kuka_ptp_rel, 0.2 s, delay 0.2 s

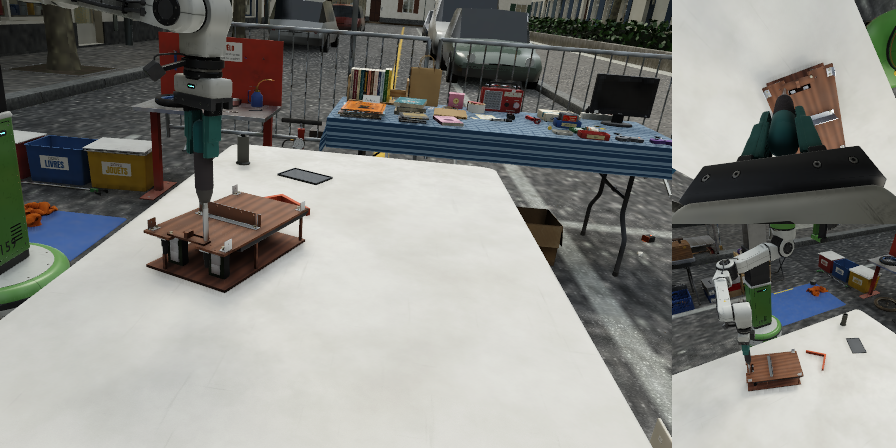R joints 86 82 -95 72 -98 84 106, 716 -415 1021, -2 -3 -100, -88 48 0, 32. Torso joints 547. Base. Camera 1051 -1332 1266, -9 93 -36, 99 13 7

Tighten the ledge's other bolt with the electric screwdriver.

PTP_REL {A1 -0.15, A2 -0.03, A3 0.00, A4 -0.21, A5 -0.01, A6 -0.03, A7 -0.06}
GRIP(0.0)
